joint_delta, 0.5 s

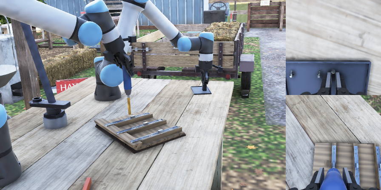R joints 44 -2 117 140 86 -9, 333 59 243, 25 34 -91, 81 -59 0, 32. L joints -36 22 114 135 91 162, 563 622 30, -3 -1 -100, 31 -95 0, 6. Camera 804 -1100 524, -32 90 -30, 95 32 -5

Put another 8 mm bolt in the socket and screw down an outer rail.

R500499499499500500468 L505511493519494498502
